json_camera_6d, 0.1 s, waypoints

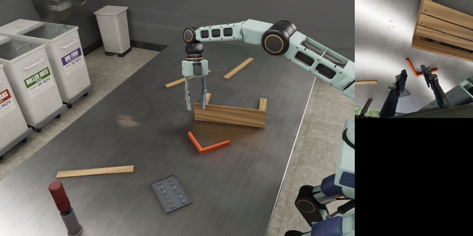R 78 -57 1284, 5 97 25, 97 -10 20, 47. Base. Camera 859, -6 -80 -59
{"arm": {"position": [0.078, -0.057, 1.284], "rotation": [-0.222, -0.231, 0.947, 0.974, -0.098, 0.204], "gripper": 0.047}, "base": [0.000, 0.000, 0.000]}

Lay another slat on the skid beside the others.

{"arm": {"position": [0.019, -0.022, 1.260], "rotation": [0.056, -0.162, 0.985, 0.997, 0.065, -0.046], "gripper": 0.047}, "base": [0.000, 0.000, 0.000]}
